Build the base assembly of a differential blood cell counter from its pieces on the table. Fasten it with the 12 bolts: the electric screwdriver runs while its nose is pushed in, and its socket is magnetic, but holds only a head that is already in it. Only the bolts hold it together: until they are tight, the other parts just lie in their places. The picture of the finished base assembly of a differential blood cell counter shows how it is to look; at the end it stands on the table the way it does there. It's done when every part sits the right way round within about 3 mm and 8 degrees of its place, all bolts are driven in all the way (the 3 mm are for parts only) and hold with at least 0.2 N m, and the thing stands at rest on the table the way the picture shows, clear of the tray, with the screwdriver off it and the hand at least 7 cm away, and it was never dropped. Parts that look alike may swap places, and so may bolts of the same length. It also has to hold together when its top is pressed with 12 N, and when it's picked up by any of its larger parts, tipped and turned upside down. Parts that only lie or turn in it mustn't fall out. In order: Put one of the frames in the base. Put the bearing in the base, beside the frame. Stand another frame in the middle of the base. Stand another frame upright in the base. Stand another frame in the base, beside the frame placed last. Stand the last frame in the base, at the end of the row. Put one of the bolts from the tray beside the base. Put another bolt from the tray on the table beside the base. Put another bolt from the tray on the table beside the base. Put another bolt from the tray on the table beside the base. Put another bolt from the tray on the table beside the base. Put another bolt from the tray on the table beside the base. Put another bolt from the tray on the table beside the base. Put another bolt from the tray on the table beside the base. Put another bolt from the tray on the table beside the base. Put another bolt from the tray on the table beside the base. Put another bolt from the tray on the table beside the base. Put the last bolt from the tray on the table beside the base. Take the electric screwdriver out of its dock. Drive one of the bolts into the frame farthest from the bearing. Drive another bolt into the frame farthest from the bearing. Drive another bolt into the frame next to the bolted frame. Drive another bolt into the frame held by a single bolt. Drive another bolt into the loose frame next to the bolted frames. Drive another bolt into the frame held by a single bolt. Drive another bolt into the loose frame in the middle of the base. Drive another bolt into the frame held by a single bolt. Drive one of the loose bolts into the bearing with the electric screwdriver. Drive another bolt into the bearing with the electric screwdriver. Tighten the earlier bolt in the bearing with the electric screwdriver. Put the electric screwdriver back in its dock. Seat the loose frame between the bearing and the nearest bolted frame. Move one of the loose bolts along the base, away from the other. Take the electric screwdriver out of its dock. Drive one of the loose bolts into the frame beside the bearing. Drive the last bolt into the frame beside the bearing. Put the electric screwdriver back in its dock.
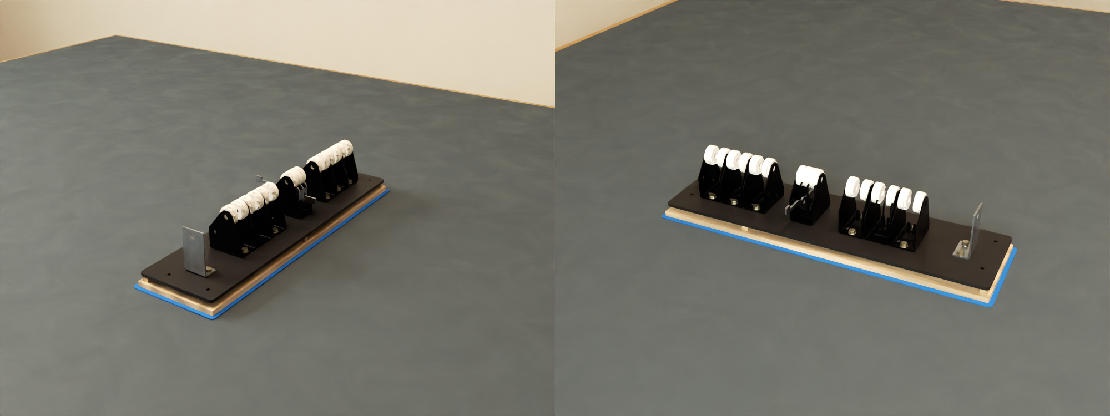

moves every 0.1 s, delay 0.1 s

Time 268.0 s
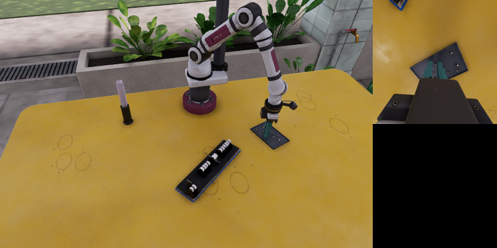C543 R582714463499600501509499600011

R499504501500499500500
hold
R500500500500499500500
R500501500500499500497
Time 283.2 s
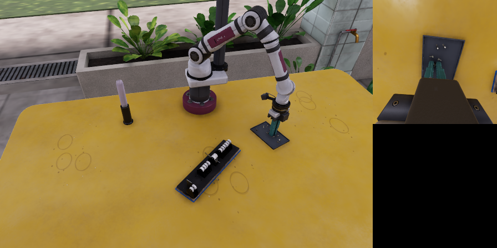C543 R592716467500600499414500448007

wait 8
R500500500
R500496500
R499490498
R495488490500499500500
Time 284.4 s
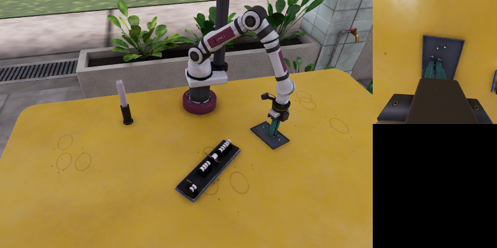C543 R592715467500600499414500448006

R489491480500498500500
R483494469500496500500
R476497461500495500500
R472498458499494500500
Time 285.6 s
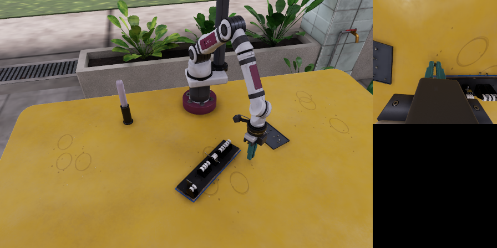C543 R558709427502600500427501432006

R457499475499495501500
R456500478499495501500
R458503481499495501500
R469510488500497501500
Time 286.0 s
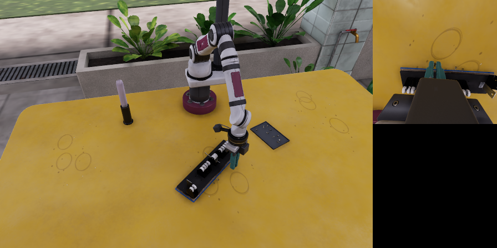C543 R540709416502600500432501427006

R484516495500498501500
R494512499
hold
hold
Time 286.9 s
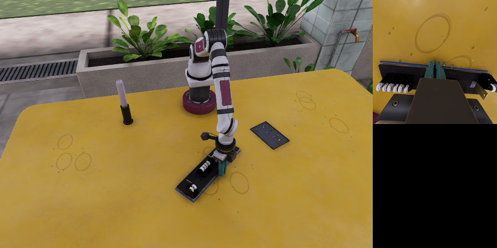C543 R531714413501600500435501424006

hold
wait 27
R500502500
R499506500
R498507500
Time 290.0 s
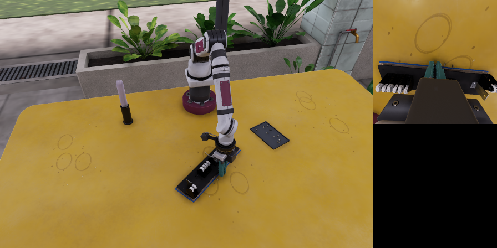C543 R531714413501600500435501424006

R498505501
R498502501
R498501501
hold
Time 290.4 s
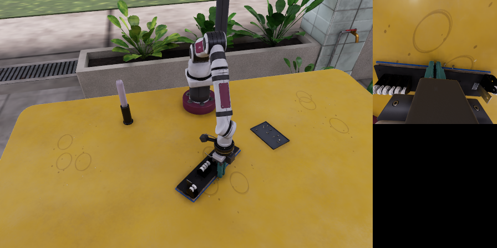C543 R530716413501600499435500424006

hold
hold
R500500500500500500505
hold
hold
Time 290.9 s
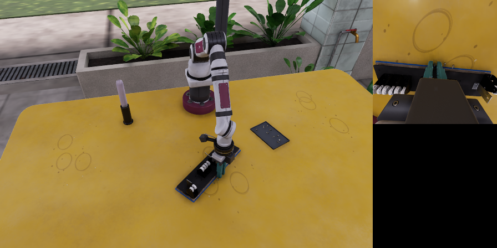C543 R530716413501600499435500424011

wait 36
R500497500
R500492500
R507488501500498500500
R519488504500494500500
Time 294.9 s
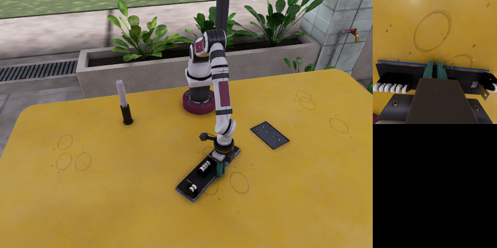C543 R530714413501600499435500424011

R531491511500490500500
R541495518500486500500
R547497524500484500500
R550496526500483499500
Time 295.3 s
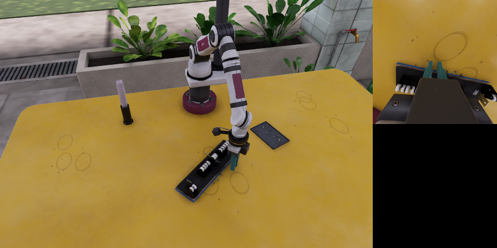C543 R545711419501600499449500414011

R548496528501483499500
R546496531501483499500
R544496533501483499500
R541497534501483499500
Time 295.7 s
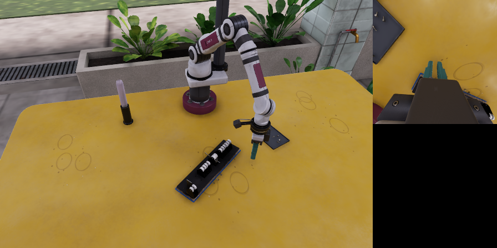C543 R568709434501600499475500403011

R539498536501482499500
R539498541501482499500
R537499543501483499500
R533500543501483499500
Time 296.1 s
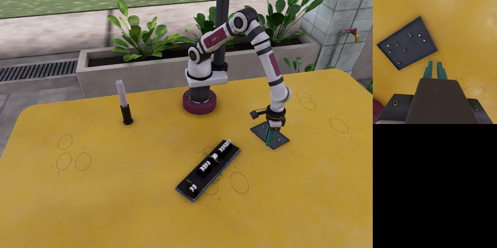C543 R582708449501600499499499400011

R525503536501485499500
R516510524501490499500
R509511514501495500500
R503506506501498500500
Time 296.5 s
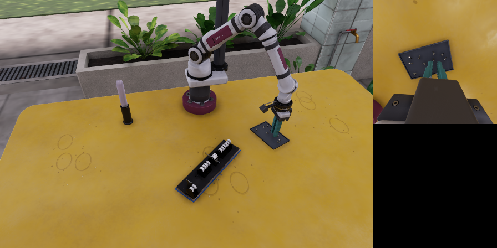C543 R592710463501600500517500401011

hold
R500500500
hold
hold
hold
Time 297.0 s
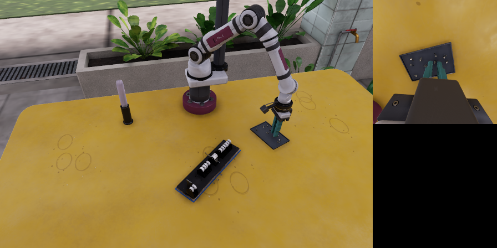C543 R592711463501600500518500402011

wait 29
R500502500
R501507500
R501510500
R501508500
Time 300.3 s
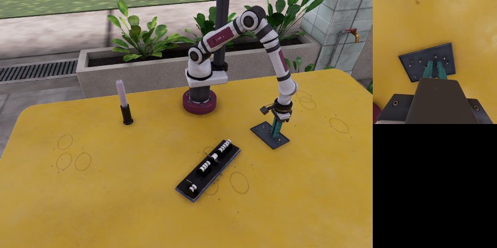C543 R592714463501600501518500402011

R500506500
R500504500
R501502500
R501501500
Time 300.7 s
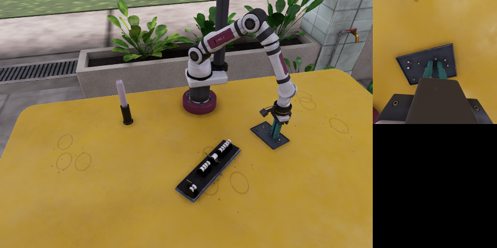C543 R592716463501600501518500402011

R501501500
R501501500500500499497
hold
hold
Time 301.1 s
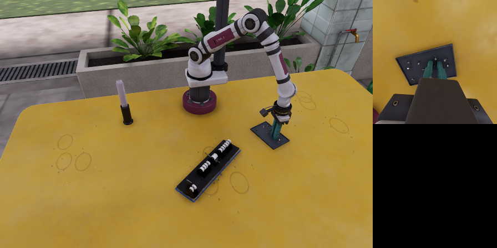C543 R593716463502600500518500402007

R500501500500500500497
hold
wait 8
R500497501
R500492500
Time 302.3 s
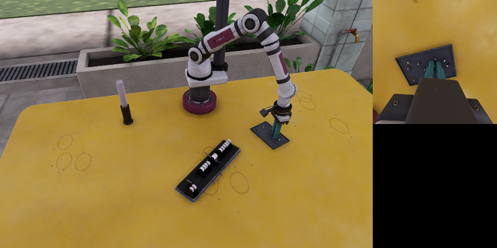C543 R593716463502600500518500402006

R495489493500503500500
R488489482500508500500
R479491471500513500500
R471494464500516501500
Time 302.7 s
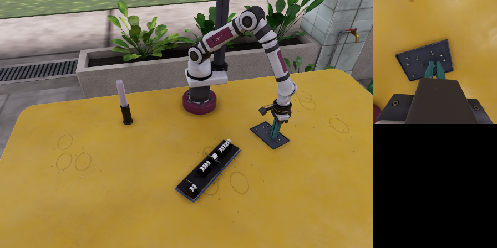C543 R589711458502600500510500400006

R465496461500518501500
R461498461500519501500
R457499462500520501500
R453501463499519501500
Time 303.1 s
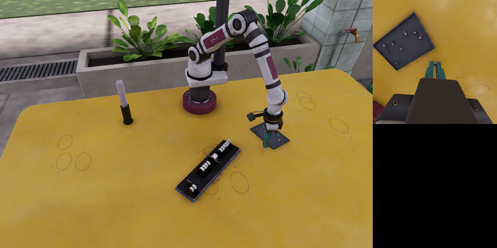C543 R576709443502600501486501401006

R451501465499519501500
R452500467499519501500
R451501470499519501500
R450502473499518501500
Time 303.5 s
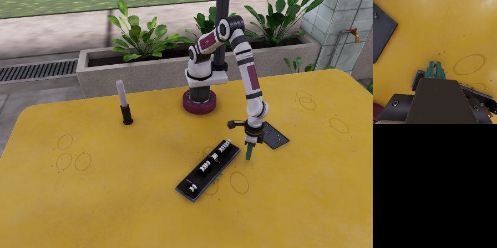C543 R556709428502600500458501409006

R455504479499516501500
R463506485499513502500
R476510491500509502500
R490513496
